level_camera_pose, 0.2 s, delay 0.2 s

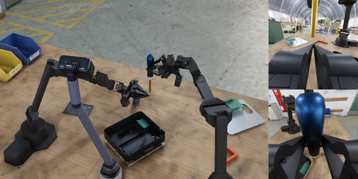R 58 934 1318, -88 34 33, 34 -1 94, 29. L 45 1108 1323, 92 4 -39, -39 0 -92, 2. Camera 1282, -1 63 78, 100 2 0
R515734580412534533534499594029 L511777581592504461461500408002

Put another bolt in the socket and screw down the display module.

R515734580412534533534499594024 L512775580592504461461500408000
